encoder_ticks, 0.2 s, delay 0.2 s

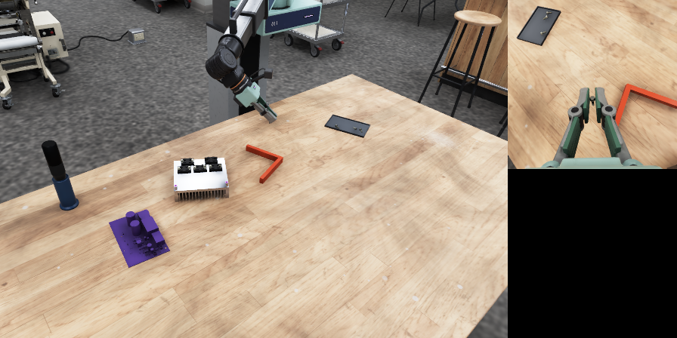R joints 54 79 127 127 43 -91 78, 570 -447 119, 47 52 -72, 70 -71 -5, 8. Torso joints 685. Base. Camera 1339 -1187 723, -59 52 -61, 64 77 4
2662,2949,127,127,2542,1018,2940,8,685,0,0,2048

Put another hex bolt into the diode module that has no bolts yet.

2756,2931,185,185,2685,914,2856,0,685,0,0,2048
